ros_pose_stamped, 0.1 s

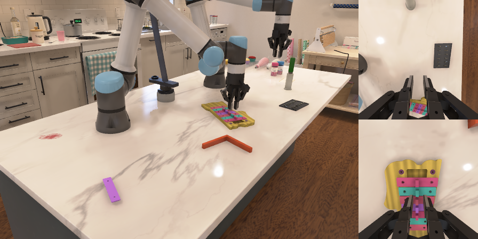R 432 -29 82, 1 0 -100, -50 -87 0, 21. L 449 399 261, 0 0 -100, 98 -18 0, 21. Camera 979 -1115 516, -57 72 -39, 78 62 1
right_pose: {position: {x: 0.4323, y: -0.0294, z: 0.0820}, orientation: {x: -0.966, y: 0.258, z: -0.003, w: 0.002}}
right_gripper: {position: 0.0211}
left_pose: {position: {x: 0.4494, y: 0.3995, z: 0.2606}, orientation: {x: 0.767, y: 0.641, z: 0.001, w: 0.002}}
left_gripper: {position: 0.0210}

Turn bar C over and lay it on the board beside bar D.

right_pose: {position: {x: 0.4330, y: -0.0609, z: 0.1100}, orientation: {x: -0.966, y: 0.258, z: -0.003, w: 0.001}}
right_gripper: {position: 0.0260}
left_pose: {position: {x: 0.4494, y: 0.3993, z: 0.2604}, orientation: {x: 0.767, y: 0.641, z: 0.001, w: 0.002}}
